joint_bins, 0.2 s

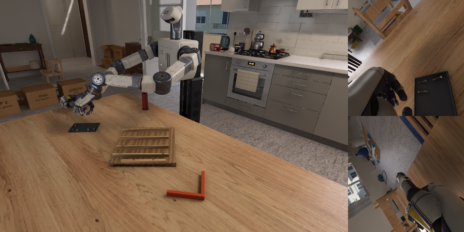R joints 67 20 -94 58 -21 -49 -93, 826 -164 111, 89 14 44, 45 -38 -81, 0, tips 68 94 79, 22 46 86, 5 43 82, -11 41 79, -29 46 76. L joints 72 24 -69 64 49 -63 36, 746 150 83, 0 0 -100, -100 8 0, 3, tips 17 -34 107, 18 -60 108, 7 -43 74, -10 -40 66, -22 -39 59. Torso joints 610. Base. Camera 917 1240 564, -52 -74 -43, -82 57 1

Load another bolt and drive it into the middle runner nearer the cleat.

128 128 129 130 130 125 127 0 128 128 128 128 128 128 128 128 128 128 128 128 128 128 128 128 126 128 124 129 130 125 9 128 128 128 128 128 128 128 128 128 128 128 128 128 128 128 128 128 128 128
